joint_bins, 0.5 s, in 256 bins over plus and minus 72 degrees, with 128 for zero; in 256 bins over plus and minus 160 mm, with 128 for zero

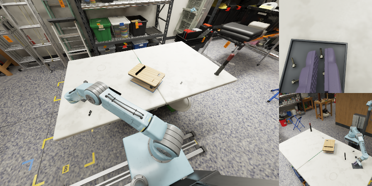R joints -40 71 11 57 -99 77 -83, 676 390 28, 70 -43 -57, -52 -85 0, 11. Torso joints 454. Base. Camera 11 159 676, 59 -21 -78, -34 -94 0

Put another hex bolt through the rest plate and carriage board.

129 128 128 130 126 124 130 39 128 128 128 128
